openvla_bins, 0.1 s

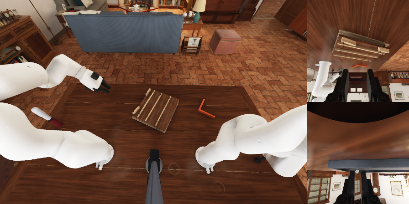R 733 281 743, 50 -9 86, -75 -54 38, 9. L -312 -90 744, 64 47 61, 3 -81 59, 30. Camera 799, 0 -59 -81

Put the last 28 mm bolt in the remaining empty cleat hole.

128 128 128 128 128 128 28 128 128 128 128 128 128 85
